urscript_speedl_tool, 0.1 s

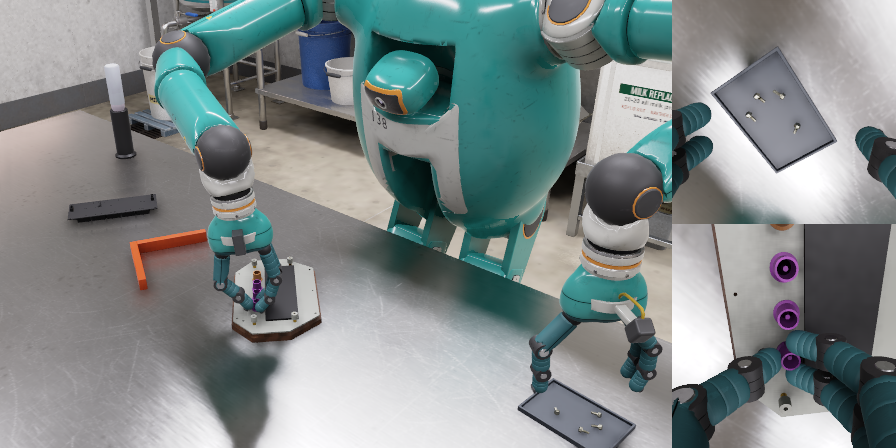R -127 576 851, 11 99 -1, 99 -11 11, 1, tips 0 -10 145, 12 10 147, -12 8 147. L 281 525 614, 1 100 0, -99 1 -10, 92, tips 0 55 146, 12 -53 147, -12 -54 146. Base. Camera 608, 0 47 88, 100 1 0

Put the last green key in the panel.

speedl(in_tool([0.000, 0.000, 0.000, 0.00, 0.00, 0.00]), a=5) # right
rq_move(244) # right
set_thumb([0.000, -0.011, 0.000]) # right
set_index([0.000, 0.013, 0.001]) # right
set_middle([0.000, 0.013, 0.000]) # right
speedl(in_tool([0.000, 0.000, 0.000, 0.00, 0.00, 0.00]), a=5) # left
rq_move(69) # left
set_thumb([0.000, 0.000, 0.000]) # left
set_index([0.000, 0.000, 0.000]) # left
set_middle([0.000, 0.000, 0.000]) # left
set_base([0.000, 0.000, 0.00])
